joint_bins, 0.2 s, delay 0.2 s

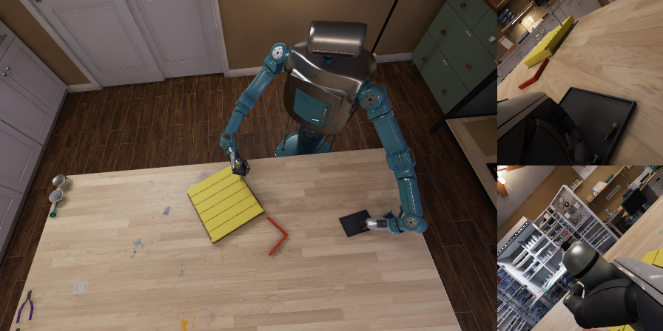R joints 53 18 -34 68 113 -43 14, 628 -13 200, -20 98 -2, 98 20 -3, 0, tips 35 64 103, 20 38 68, 5 37 67. L joints 36 54 -2 46 88 -88 -94, 454 548 -3, 2 -4 -100, -53 85 -5, 0, tips 18 -39 105, 19 -55 106, 7 -44 66. Torso joints 238. Base. Camera 955 302 1157, -32 -32 -89, -62 78 -6

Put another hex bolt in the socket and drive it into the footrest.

128 128 128 129 128 128 128 0 128 128 128 128 128 128 128 128 128 126 129 129 132 129 126 131 1 128 128 128 128 128 128 128 128 128 128 128 128 128
